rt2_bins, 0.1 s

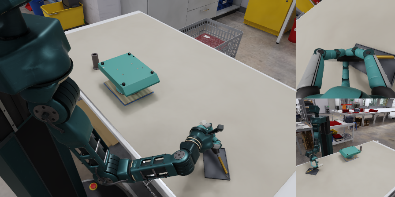R 509 304 82, 44 69 -57, 21 -70 -68, 16, tips 0 -9 144, 6 4 144, -29 17 153. Base. Camera 450 -329 813, -25 70 -67, 94 34 1

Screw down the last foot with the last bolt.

0 127 130 129 121 136 133 252 128 128 128 128 128 128 128 128 128 128 128 128
